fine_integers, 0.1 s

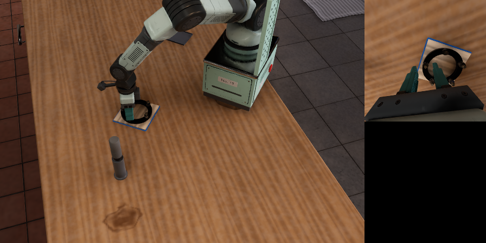R 296 342 822, 0 1 -100, 56 -83 -1, 38. Camera -339 1163 1928, 30 -59 -75, -89 -45 0
29633,34230,82214,-29965,-9221,-61,3838

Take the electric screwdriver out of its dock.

29431,34413,85466,-29021,-11844,-54,5431
